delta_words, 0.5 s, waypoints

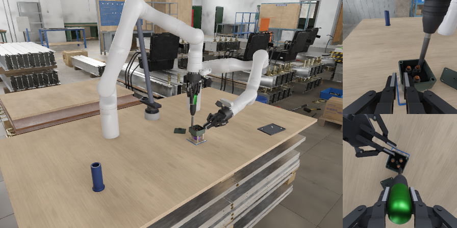R 119 407 1183, 1 100 -1, -51 0 -86, 32. L 204 552 1175, -81 37 -46, -50 0 87, 12. Camera 645, 0 38 92, 100 -1 0

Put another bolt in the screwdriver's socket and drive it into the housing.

R down 5 tipaway 0 close 9 L down 1 tipaway 0 open 1
